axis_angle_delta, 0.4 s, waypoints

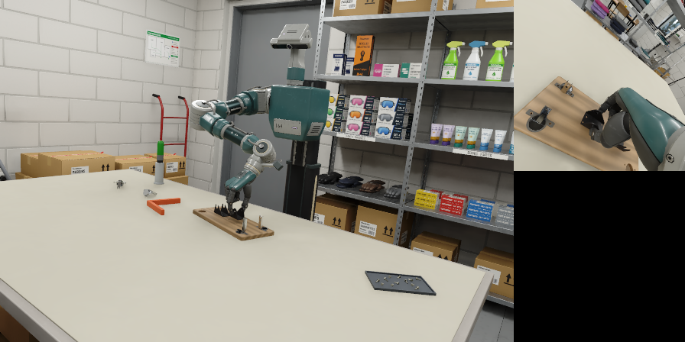R 492 102 53, 0 -2 -100, 96 -26 0, 15, tips 15 25 124, 15 66 126, 7 45 63, -10 43 56, -22 42 51. Base. Camera 1479 903 420, -79 -59 -18, -61 79 9

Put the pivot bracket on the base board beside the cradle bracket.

position: 0.0 -0.1 -0.2; gripper: 0.0; thumb: 0.1 1.1 -0.3; index: 0.1 -1.1 -0.3; ring: 0.0 0.0 0.0; little: 0.0 0.0 0.0
base: 0.0 0.0 0.0
